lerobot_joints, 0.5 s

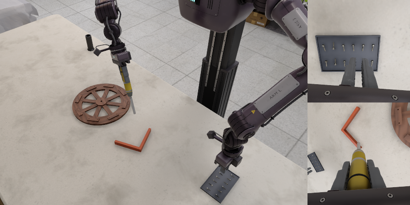R joints 79 62 -102 116 -48 -3 156, 428 -144 1021, 12 42 -90, -28 -86 -44, 30. L joints 68 62 -118 89 -42 -9 23, 376 376 833, -1 0 -100, -100 4 1, 10. Torso joints 897. Base. Camera 950 569 1739, -50 -51 -70, -71 70 -1
{"right_j1.pos": 79.5, "right_j2.pos": 62.0, "right_j3.pos": -102.1, "right_j4.pos": 115.6, "right_j5.pos": -48.3, "right_j6.pos": -3.3, "right_j7.pos": 156.1, "right_grip.pos": 27, "left_j1.pos": 67.8, "left_j2.pos": 61.7, "left_j3.pos": -117.9, "left_j4.pos": 88.5, "left_j5.pos": -42.4, "left_j6.pos": -9.2, "left_j7.pos": 23.3, "left_grip.pos": 9, "t1.pos": 897.1, "forward.pos": 0.0, "left.pos": 0.0, "turn_left.pos": 0.0}

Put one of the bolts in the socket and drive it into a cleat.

{"right_j1.pos": 79.6, "right_j2.pos": 62.2, "right_j3.pos": -102.0, "right_j4.pos": 115.8, "right_j5.pos": -48.4, "right_j6.pos": -3.2, "right_j7.pos": 156.1, "right_grip.pos": 0, "left_j1.pos": 63.4, "left_j2.pos": 56.9, "left_j3.pos": -121.2, "left_j4.pos": 82.7, "left_j5.pos": -34.9, "left_j6.pos": -7.9, "left_j7.pos": 21.4, "left_grip.pos": 9, "t1.pos": 896.4, "forward.pos": 0.1, "left.pos": 0.1, "turn_left.pos": 0.0}
